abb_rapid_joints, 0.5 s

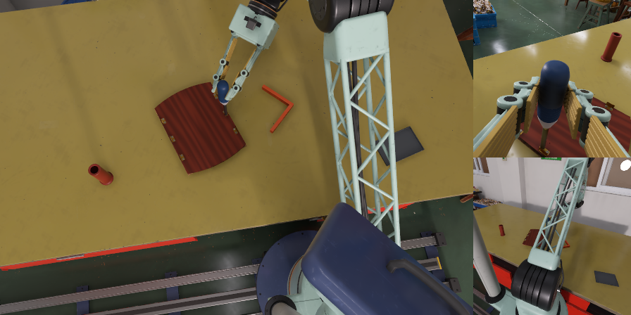R joints -7 47 93 38 90 28, 640 281 202, -67 55 -50, 63 77 -1, 35. Torso joints 25. Base. Camera 97 311 1235, 30 -3 -95, -13 -99 -1
MoveAbsJ [-6.6,47.2,92.9,38.5,90.5,27.9], vmax, fine, tool0;
g_MoveTo 35.2;
Set_torso [25.1];
Set_base [0.0,0.0,0.0];

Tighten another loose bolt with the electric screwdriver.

MoveAbsJ [-6.5,47.3,92.8,38.5,90.5,27.8], vmax, fine, tool0;
g_MoveTo 25.8;
